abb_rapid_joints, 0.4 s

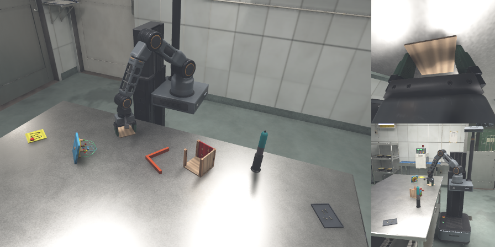R joints 115 44 109 0 27 106, -122 -387 12, 0 0 -100, -66 -75 0, 87. Torso joints 480. Base. Camera 579 -1441 872, -27 80 -54, 94 35 5
MoveAbsJ [115.1,43.9,109.4,0.2,27.0,106.0], vmax, fine, tool0;
g_MoveTo 86.7;
Set_torso [480.0];
Set_base [0.0,0.0,0.0];

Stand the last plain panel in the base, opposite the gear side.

MoveAbsJ [114.5,36.9,110.8,0.1,32.4,106.4], vmax, fine, tool0;
g_MoveTo 76.8;
Set_base [-0.2,0.0,0.0];
